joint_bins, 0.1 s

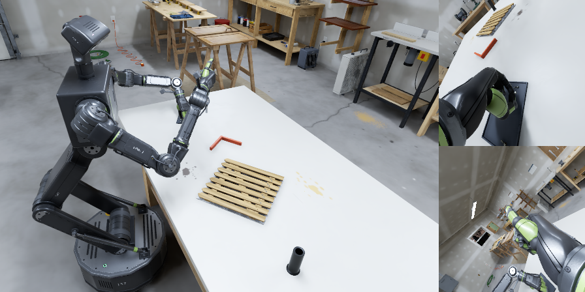R joints 49 12 -34 101 77 -35 64, 492 106 440, -27 96 11, 96 25 15, 0, tips 66 94 79, 22 35 64, 5 32 58, -12 29 53, -27 35 68. L joints 25 60 -30 76 103 -72 -77, 431 383 8, -3 -5 -100, -33 94 -4, 0, tips 18 -39 106, 19 -52 107, 7 -44 68, -10 -41 61, -21 -41 55. Torso joints 397. Base. Camera 261 -1163 942, 21 78 -59, 97 -23 4

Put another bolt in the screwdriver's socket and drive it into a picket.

128 128 128 128 128 128 128 1 128 128 128 128 128 128 128 128 128 128 128 128 128 128 128 128 128 128 128 128 128 128 0 128 128 128 128 128 128 128 128 128 128 128 128 128 128 128 128 128 128 128
